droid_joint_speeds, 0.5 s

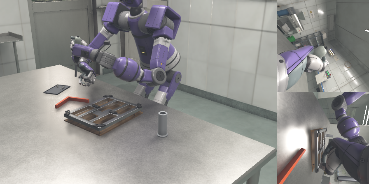R joints 59 30 -43 110 62 -48 -87, 526 24 98, 76 32 -57, -38 92 0, 0, tips 18 39 106, 19 52 108, 6 43 71, -10 41 63. L joints 59 18 -19 100 110 -39 35, 542 -10 346, -24 -91 34, -97 23 -6, 0, tips 35 -64 103, 20 -38 67, 5 -37 66, -10 -34 61. Torso joints 384. Base. Camera 1412 1287 636, -67 -65 -35, -69 72 -1

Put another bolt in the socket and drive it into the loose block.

[0.03, 0.01, -0.01, -0.04, 0.14, 0.00, -0.11, 1.00, 0.000, 0.000, 0.000, 0.000, 0.000, 0.000, 0.000, 0.000, 0.000, 0.000, 0.000, 0.000, 0.26, 0.18, -0.23, -0.20, -0.08, -0.18, 0.50, 1.00, 0.000, 0.000, 0.000, -0.002, 0.000, 0.000, 0.000, 0.000, 0.000, 0.000, 0.000, 0.000, 0.000, 0.000, 0.000, 0.000]
